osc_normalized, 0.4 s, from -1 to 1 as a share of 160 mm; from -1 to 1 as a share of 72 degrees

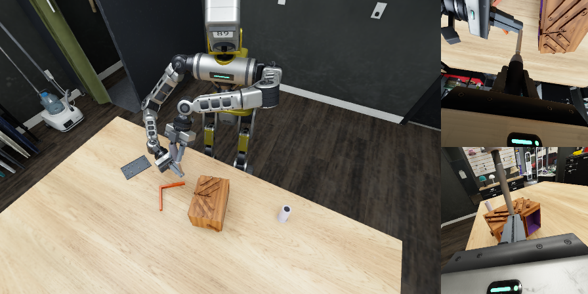R 533 -87 181, 50 86 -9, 87 -50 0, 2. L 541 -80 326, 51 -18 -84, 34 94 0, 29. Base. Camera 969 240 1000, -60 -18 -78, -25 97 -3

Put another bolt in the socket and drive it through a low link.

[0.000, 0.008, 0.062, 0.004, -0.002, 0.000, 1.00, 0.000, 0.000, 0.000, 0.000, 0.000, 0.000, 0.65, 0.000, 0.000, 0.000]
